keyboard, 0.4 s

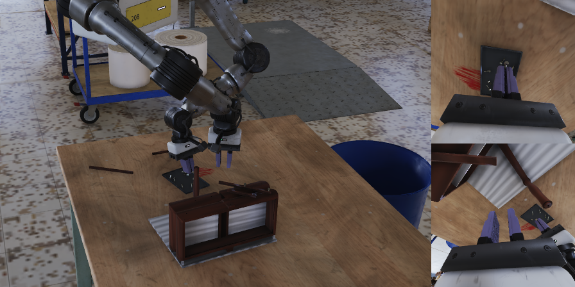R 47 986 1769, 0 100 -1, -100 0 9, 20. L -65 1106 1930, 20 97 -13, -82 9 -56, 2. Base. Camera 1174, 1 46 89, 100 -2 0

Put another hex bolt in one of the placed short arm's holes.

R> a9 f3 w15 q28 L> d27 r27 s44 k22 q1 l17 z2
